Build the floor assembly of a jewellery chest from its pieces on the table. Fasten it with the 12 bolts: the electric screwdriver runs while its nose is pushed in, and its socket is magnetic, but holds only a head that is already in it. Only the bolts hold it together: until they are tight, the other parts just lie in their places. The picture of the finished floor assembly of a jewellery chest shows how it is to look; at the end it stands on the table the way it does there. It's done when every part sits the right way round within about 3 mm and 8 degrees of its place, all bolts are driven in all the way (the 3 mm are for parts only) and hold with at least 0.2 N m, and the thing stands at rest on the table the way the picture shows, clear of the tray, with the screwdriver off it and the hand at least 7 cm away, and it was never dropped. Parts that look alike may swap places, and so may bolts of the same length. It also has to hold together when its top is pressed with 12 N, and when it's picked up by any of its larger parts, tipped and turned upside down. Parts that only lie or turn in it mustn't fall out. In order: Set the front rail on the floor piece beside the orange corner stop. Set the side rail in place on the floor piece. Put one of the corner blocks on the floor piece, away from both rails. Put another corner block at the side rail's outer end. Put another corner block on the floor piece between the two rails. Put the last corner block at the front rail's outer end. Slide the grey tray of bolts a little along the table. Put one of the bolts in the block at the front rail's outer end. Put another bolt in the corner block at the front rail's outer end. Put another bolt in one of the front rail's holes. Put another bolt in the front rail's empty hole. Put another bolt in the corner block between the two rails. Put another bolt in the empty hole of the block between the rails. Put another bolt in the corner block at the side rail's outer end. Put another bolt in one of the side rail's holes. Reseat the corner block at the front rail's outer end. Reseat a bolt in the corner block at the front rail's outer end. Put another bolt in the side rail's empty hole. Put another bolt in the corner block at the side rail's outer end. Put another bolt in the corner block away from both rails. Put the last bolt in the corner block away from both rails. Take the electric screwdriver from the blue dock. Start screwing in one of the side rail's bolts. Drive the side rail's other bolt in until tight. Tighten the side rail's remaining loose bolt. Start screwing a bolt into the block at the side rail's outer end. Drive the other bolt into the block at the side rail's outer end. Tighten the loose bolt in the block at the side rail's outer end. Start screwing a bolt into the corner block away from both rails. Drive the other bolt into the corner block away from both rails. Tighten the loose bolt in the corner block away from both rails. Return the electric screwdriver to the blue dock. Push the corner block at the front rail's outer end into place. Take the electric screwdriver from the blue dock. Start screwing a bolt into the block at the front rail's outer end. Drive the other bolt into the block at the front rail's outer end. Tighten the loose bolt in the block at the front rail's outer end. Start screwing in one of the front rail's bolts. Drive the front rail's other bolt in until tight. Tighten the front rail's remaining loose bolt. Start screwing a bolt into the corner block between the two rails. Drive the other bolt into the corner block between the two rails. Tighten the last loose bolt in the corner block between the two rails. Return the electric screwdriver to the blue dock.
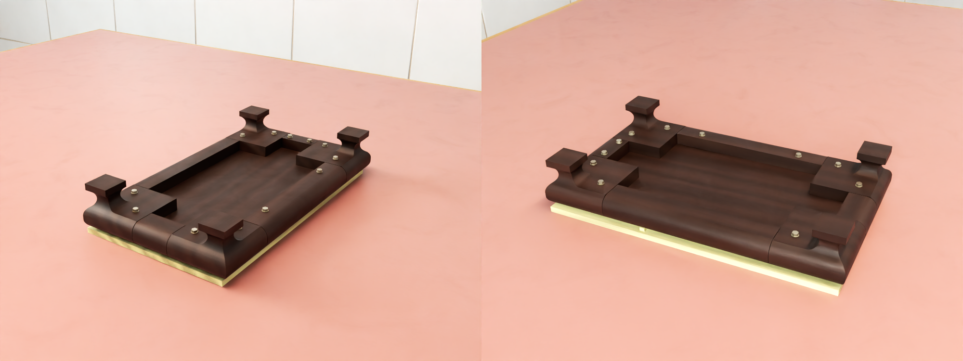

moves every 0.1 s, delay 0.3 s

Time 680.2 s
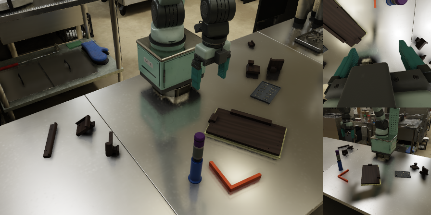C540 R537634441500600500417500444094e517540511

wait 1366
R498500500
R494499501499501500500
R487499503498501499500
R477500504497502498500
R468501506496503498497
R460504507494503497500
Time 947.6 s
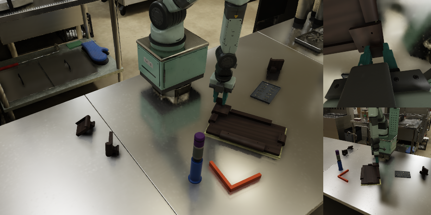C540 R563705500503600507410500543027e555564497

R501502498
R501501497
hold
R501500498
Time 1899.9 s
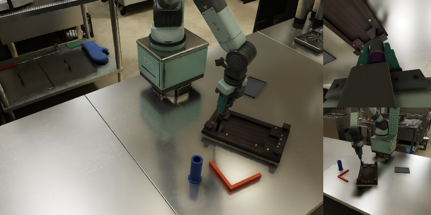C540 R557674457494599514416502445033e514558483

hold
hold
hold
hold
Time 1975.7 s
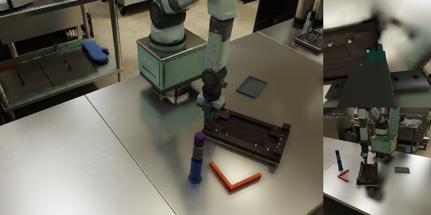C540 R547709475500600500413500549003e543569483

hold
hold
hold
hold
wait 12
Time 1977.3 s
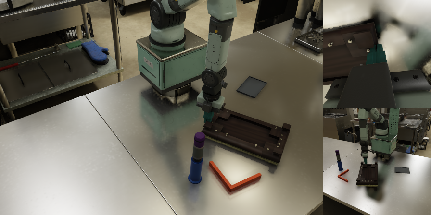C540 R547709475500600500413500549003e543570483

hold
hold
hold
hold
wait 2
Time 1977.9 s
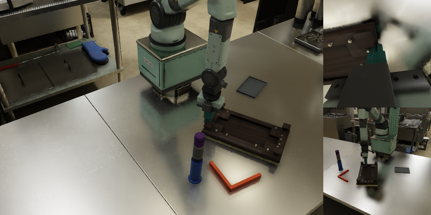C540 R547709475500600500413500549003e543570483

hold
hold
hold
hold
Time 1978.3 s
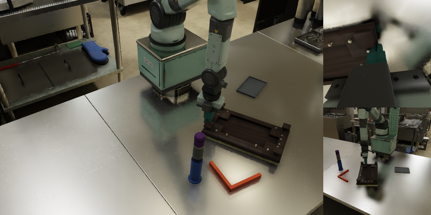C540 R547710475500600500413500549003e543570483

hold
hold
R501507499
hold
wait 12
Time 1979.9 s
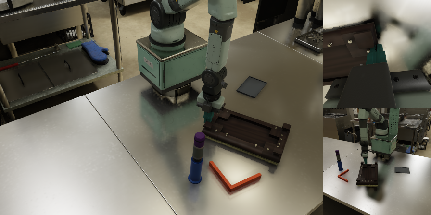C540 R547710475499600500413500549002e544570483

hold
hold
hold
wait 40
R500500500
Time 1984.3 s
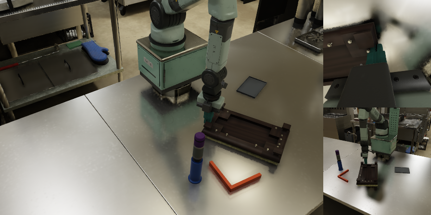C540 R547710475499600499413500549002e544570483

hold
hold
hold
hold
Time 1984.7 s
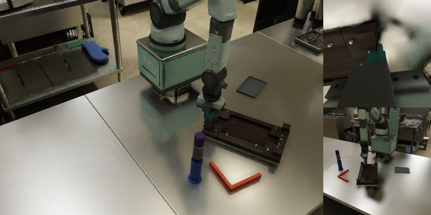C540 R547710475500600500413500549003e544570482

hold
hold
hold
hold
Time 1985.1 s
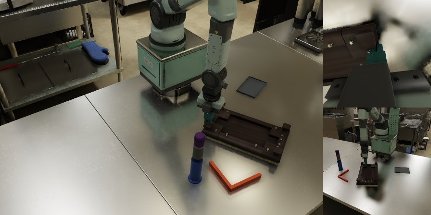C540 R547710475500600500413500549003e544570482

hold
hold
hold
hold
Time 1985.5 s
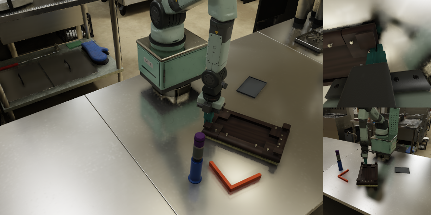C540 R547710475500600500413500549003e544570483

hold
hold
hold
hold
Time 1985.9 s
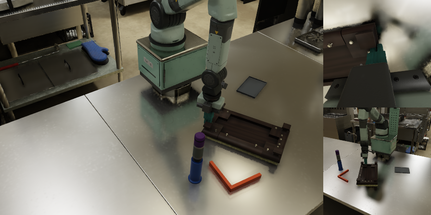C540 R547710475500600500413500549003e544570483

hold
hold
hold
hold
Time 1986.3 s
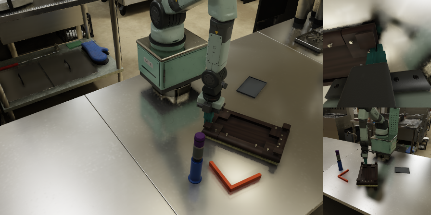C540 R547710475500600500413500549003e544570483

hold
hold
hold
hold
